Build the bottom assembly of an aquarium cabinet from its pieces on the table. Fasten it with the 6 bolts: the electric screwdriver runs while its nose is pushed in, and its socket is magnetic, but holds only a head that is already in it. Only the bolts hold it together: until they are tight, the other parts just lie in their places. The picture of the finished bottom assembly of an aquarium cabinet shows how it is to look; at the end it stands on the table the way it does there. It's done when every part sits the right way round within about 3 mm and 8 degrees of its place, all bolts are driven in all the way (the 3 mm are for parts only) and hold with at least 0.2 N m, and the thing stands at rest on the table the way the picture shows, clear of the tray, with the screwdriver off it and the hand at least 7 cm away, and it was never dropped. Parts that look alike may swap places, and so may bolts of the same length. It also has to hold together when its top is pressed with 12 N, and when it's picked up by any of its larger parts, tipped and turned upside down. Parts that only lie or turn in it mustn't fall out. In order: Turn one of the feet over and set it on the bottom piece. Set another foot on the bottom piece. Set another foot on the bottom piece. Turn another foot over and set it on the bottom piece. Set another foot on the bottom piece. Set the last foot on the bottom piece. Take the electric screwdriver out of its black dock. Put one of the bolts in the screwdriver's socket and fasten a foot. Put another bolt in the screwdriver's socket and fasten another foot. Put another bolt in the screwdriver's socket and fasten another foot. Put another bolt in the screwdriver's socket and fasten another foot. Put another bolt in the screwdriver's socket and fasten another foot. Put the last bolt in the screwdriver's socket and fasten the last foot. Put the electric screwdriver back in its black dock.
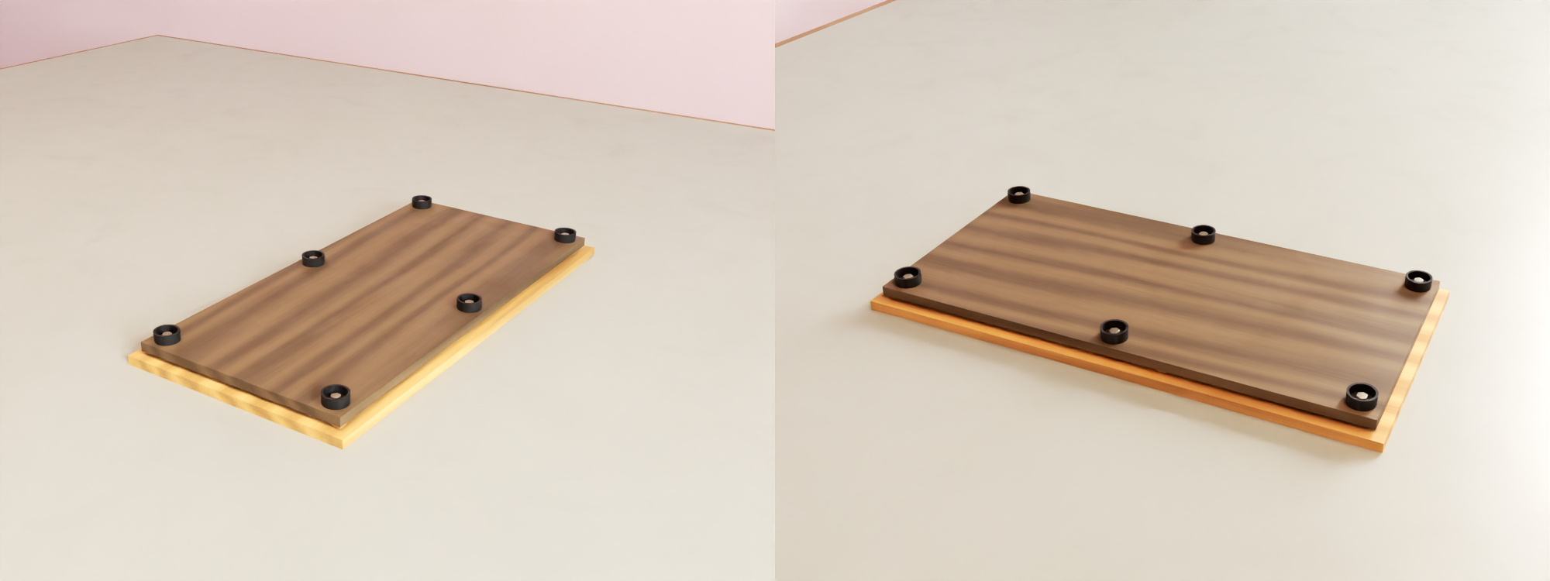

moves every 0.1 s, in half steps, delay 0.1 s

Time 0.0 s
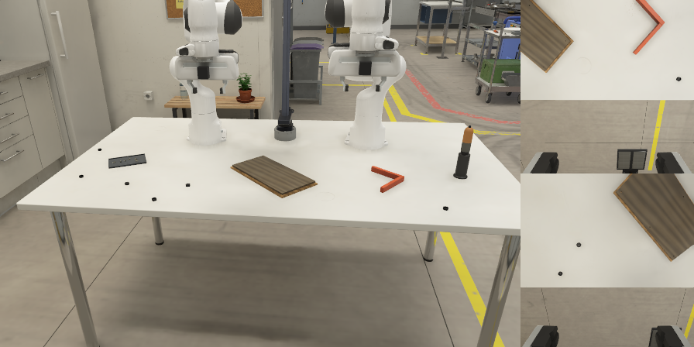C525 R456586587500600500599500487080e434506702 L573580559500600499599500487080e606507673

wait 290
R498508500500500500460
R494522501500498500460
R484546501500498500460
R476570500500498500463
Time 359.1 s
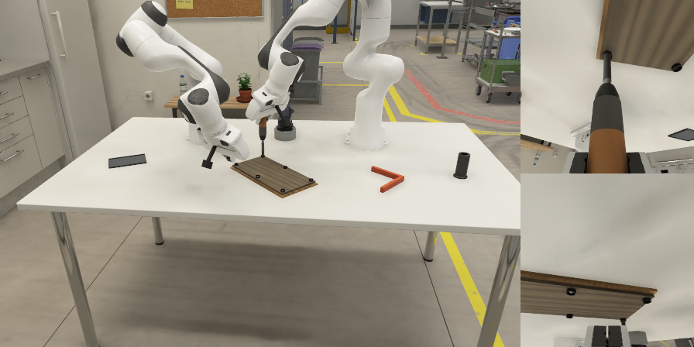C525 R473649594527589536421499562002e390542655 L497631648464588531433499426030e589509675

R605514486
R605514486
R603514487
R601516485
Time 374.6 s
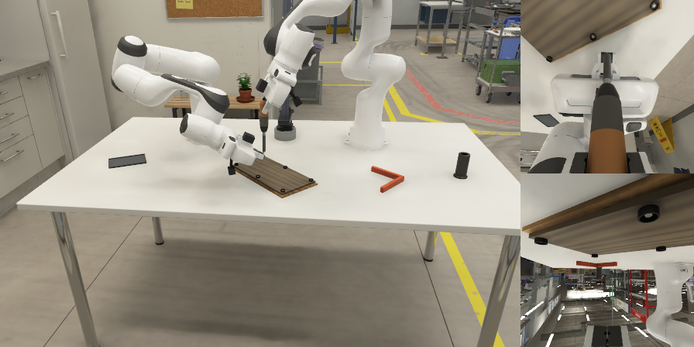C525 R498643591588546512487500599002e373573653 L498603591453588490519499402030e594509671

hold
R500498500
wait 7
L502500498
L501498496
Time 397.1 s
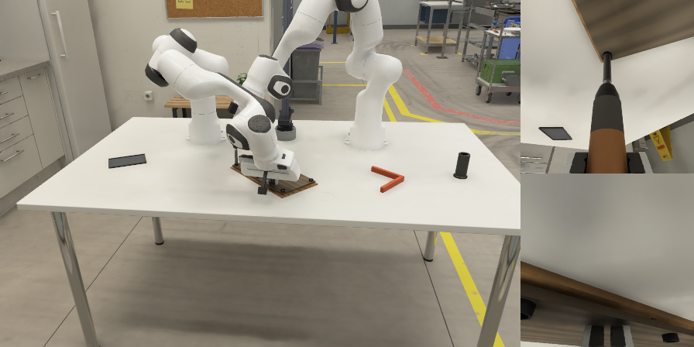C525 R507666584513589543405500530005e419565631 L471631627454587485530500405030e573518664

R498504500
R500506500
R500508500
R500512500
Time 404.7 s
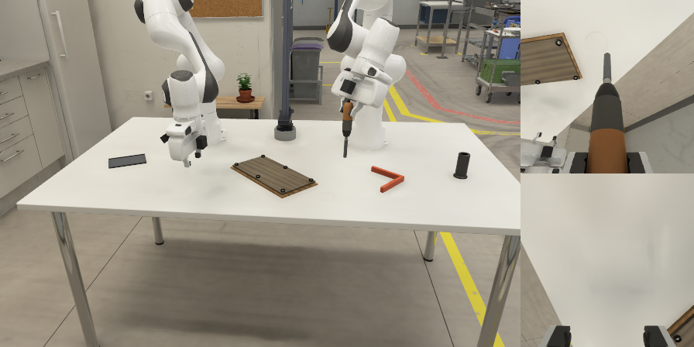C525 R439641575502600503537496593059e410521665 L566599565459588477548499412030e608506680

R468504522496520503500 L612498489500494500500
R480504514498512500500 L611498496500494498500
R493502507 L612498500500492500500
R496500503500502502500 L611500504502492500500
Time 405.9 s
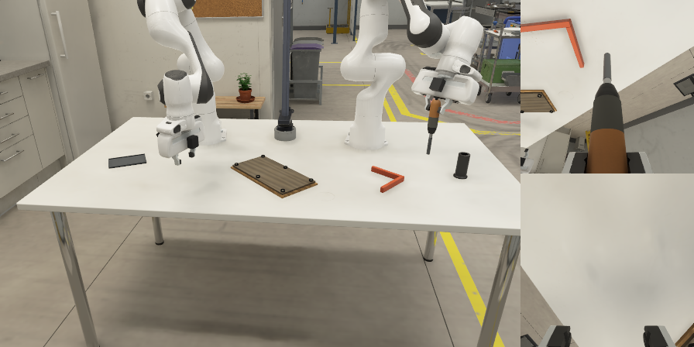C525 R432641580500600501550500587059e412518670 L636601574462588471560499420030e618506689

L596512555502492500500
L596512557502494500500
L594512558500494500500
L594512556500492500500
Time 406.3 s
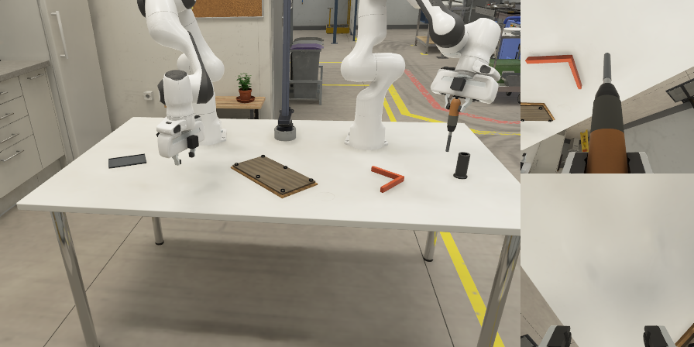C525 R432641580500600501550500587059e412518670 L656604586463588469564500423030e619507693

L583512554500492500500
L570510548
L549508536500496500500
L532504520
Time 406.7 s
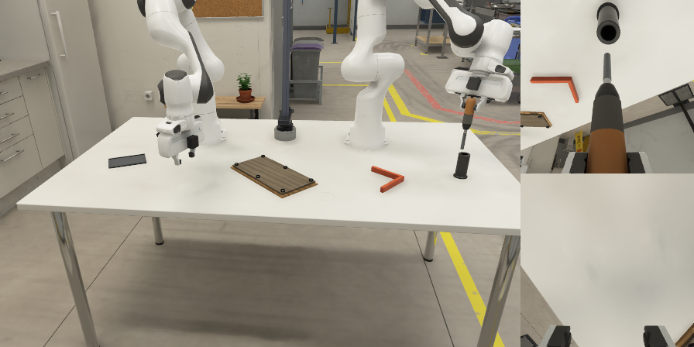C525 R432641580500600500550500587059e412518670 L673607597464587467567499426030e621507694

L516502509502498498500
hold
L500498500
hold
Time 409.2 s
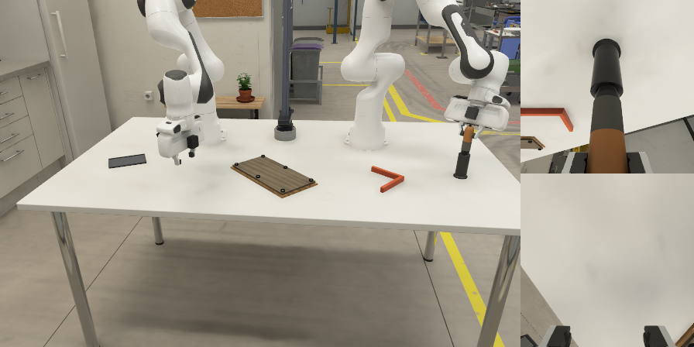C525 R432641580500600501550500587059e412518670 L676633599465588467568499427030e625508670

L500502500
hold
hold
hold
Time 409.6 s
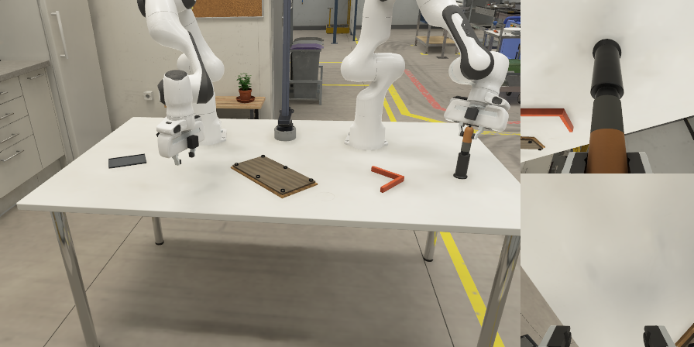C525 R432641580500600501550500587059e412518670 L676633599465588467568500427030e625509669

hold
hold
hold
hold
L500500500
L500502500500500500528
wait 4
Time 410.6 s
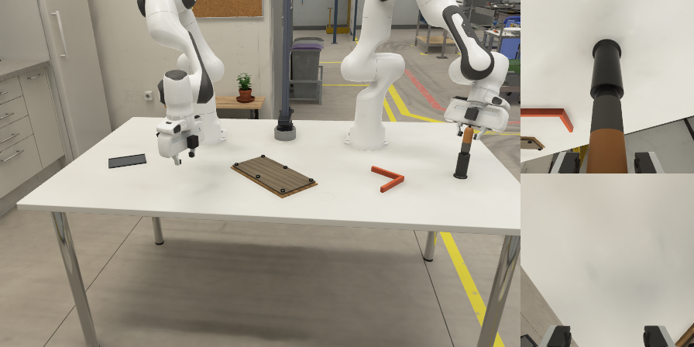C525 R432641580500600501550500587059e412518670 L676633599465588467568500427051e625509669

hold
L500498500
L505490503
L510478508
L517458517
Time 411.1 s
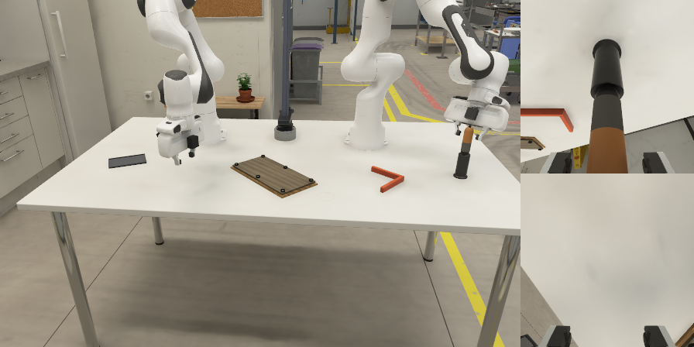C525 R432641580500600501550500587059e412518670 L676633599465588467568500427058e625509670

L525438524
L527424524
L522420518
L513426514
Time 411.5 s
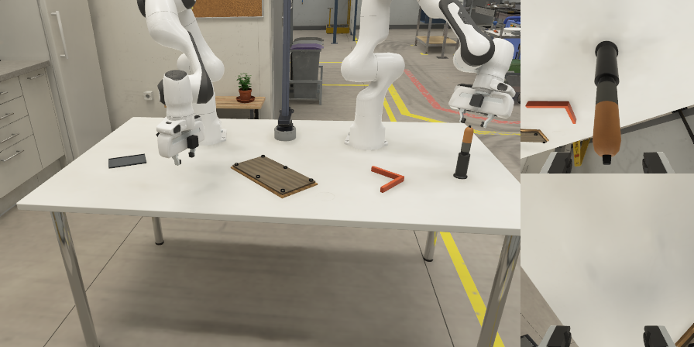C525 R432641580500600501550500587059e412518670 L681621604465588467568499427058e624507683

L507436507
L502454500
L500472500
L500488500
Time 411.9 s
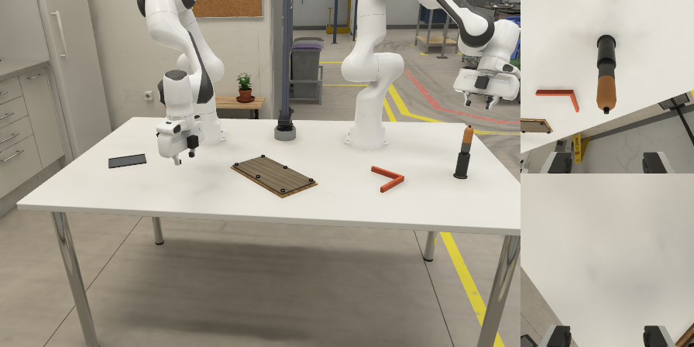C525 R432641580500600501550500587059e412518670 L683607605466588467568499427058e622507695

hold
hold
hold
hold
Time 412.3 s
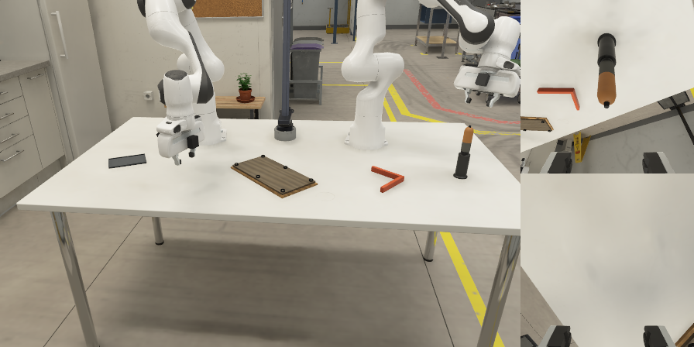C525 R432641580500600501550500587059e412518670 L683606605465588467568500427058e622507695

hold
hold
hold
hold
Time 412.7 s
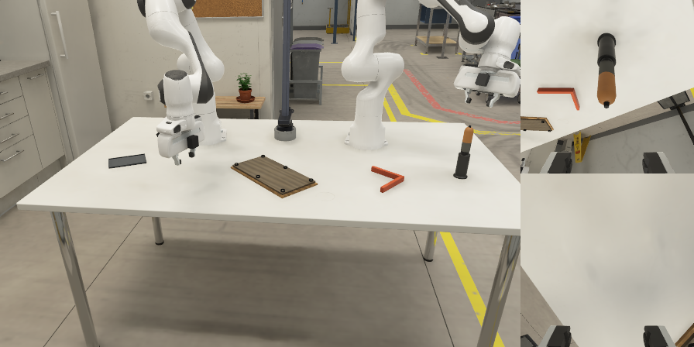C525 R432641580500600501550500587059e412518670 L683606605465588467568499427058e622507695

hold
hold
hold
hold
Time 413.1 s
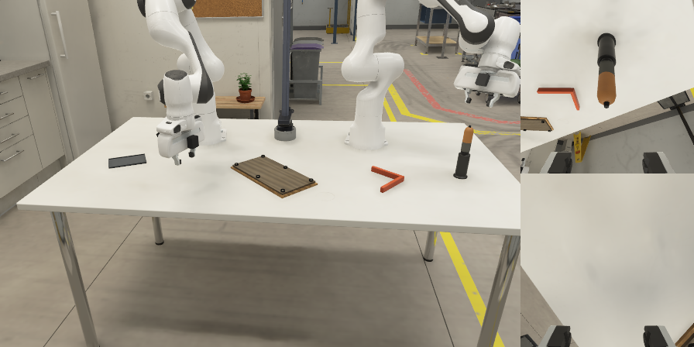C525 R432641580500600501550500587059e412518670 L683606605465588467568499427058e622507695

done
